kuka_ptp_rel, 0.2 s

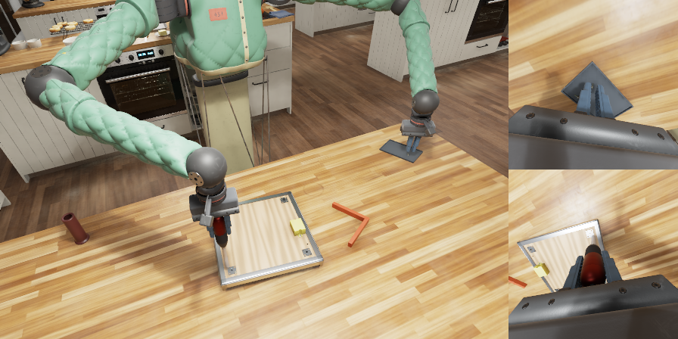R joints 76 45 -89 87 -100 80 -127, 863 -290 204, 0 0 -100, -17 -98 0, 32. L joints 58 73 -90 98 75 -61 -2, 643 568 45, 0 0 -100, -52 -85 0, 10. Torso joints 821. Base. Camera 1390 -357 821, -74 24 -63, 36 93 -7

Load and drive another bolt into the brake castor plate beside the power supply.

R: GRIP(0.3)
L: PTP_REL {A1 -1.14, A2 -0.93, A3 -0.16, A4 -1.28, A5 -0.50, A6 1.24, A7 -0.01}
